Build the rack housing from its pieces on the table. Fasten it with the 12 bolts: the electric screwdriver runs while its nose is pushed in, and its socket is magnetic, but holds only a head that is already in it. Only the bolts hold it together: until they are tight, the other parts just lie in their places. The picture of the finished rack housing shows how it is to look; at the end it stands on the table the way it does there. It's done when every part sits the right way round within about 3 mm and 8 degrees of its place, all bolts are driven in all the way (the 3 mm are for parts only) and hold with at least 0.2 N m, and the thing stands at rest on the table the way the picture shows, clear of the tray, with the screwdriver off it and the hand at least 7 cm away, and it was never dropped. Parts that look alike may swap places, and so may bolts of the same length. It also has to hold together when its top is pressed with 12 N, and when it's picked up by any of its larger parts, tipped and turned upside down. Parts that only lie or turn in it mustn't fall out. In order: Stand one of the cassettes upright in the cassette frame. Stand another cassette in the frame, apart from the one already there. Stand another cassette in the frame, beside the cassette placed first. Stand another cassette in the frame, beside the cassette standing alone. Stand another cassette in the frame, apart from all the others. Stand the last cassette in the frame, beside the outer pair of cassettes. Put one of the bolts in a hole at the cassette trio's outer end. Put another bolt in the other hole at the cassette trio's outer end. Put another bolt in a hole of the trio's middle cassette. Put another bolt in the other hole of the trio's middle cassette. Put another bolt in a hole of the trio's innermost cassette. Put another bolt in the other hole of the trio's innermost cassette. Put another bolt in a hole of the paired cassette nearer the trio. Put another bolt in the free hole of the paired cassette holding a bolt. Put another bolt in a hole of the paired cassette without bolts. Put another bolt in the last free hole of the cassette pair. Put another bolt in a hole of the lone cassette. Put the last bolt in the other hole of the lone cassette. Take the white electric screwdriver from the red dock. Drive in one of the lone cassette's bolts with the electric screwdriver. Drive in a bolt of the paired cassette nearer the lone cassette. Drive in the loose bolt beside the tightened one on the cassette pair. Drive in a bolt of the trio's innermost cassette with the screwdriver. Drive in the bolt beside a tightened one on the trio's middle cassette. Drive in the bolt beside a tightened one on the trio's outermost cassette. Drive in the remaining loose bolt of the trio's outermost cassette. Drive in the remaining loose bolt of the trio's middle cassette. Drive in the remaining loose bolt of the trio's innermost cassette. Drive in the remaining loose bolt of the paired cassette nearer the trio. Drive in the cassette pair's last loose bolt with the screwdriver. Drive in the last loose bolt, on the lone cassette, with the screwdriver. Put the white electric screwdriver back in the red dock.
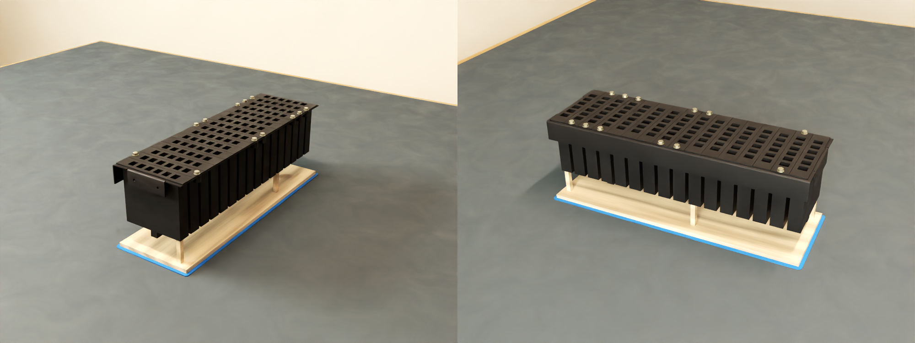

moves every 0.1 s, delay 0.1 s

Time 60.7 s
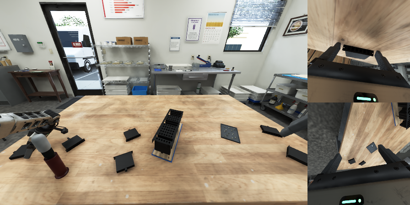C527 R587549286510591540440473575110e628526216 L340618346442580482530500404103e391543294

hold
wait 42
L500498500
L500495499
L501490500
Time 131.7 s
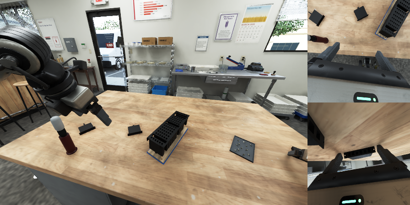C527 R683618328548571552428499569103e624549243 L451550321510591540593506463108e381522274

hold
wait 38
R500499500
R500496500
R500491500500501500500
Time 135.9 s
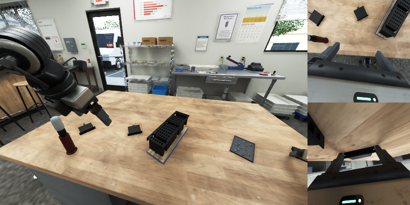C527 R683618328548571551428499569093e624548242 L451550321510591540593506463108e381522274

R499485500499502500500
R497479500498505502500
R493471500497509504500
R489465500495514506500
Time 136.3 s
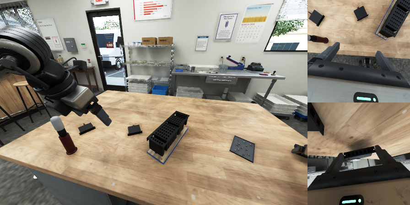C527 R682611328549573547432499573093e624545241 L451550321510591540593506463108e381522274

R482463500493519508500
R474462501492523510500
R468462501492527512500
R463464502492529513500
